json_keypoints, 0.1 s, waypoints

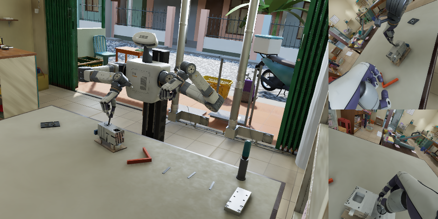R 577 113 179, 11 25 -96, 96 -29 3, 0, tips 16 40 124, 17 52 124, 7 45 63, -10 43 56, -22 42 51. L 399 371 281, 0 0 -100, -82 58 0, 11, tips 17 -29 106, 17 -65 108, 6 -44 74, -10 -40 66, -22 -38 59. Base. Camera 1747 1083 778, -83 -45 -34, -50 86 9
{"right": {"points": [564.3, 83.7, 294.9, 567.3, 116.3, 179.1, 586.5, 110.6, 179.7], "thumb": [15.8, 40.3, 123.7], "index": [16.7, 52.1, 124.5], "middle": [6.6, 44.9, 63.1], "ring": [-10.2, 43.1, 56.0], "little": [-21.9, 41.8, 50.9]}, "left": {"points": [399.4, 370.5, 401.0, 386.7, 380.0, 281.0, 411.8, 362.2, 280.9], "thumb": [17.3, -28.7, 106.3], "index": [17.4, -65.5, 107.6], "middle": [6.4, -43.6, 73.9], "ring": [-10.3, -40.3, 66.2], "little": [-21.6, -38.4, 59.1]}, "base": [0.0, 0.0, 0.000]}

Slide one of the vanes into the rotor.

{"right": {"points": [570.5, 119.1, 292.3, 569.5, 128.2, 172.3, 588.6, 122.7, 173.3], "thumb": [16.4, 49.6, 120.6], "index": [18.5, 43.2, 120.4], "middle": [6.5, 44.9, 63.0], "ring": [-10.3, 43.4, 55.8], "little": [-21.2, 41.0, 51.2]}, "left": {"points": [399.6, 372.4, 401.2, 386.2, 380.8, 281.2, 411.8, 362.8, 281.1], "thumb": [17.4, -27.9, 106.5], "index": [17.2, -65.3, 107.5], "middle": [6.3, -43.9, 73.7], "ring": [-10.4, -40.0, 66.0], "little": [-21.4, -38.5, 59.2]}}
